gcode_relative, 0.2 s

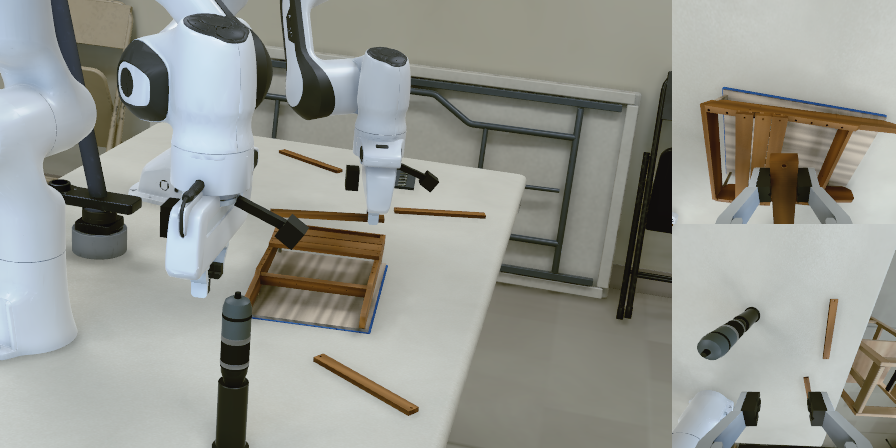R 451 -650 280, 0 1 -100, 7 -100 -1, 40. L 500 40 140, 0 1 -100, 28 -96 -1, 20. Camera 829 -1692 751, -21 92 -34, 97 25 8

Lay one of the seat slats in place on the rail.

T1 G91 G1 X-15.3 Y-36.4 Z-20.5 A-0.3 B-0.2 C0.7 S40.0
T2 G91 G1 X3.4 Y-16.8 Z-1.6 A0.4 B0.0 C-6.1 S0.0
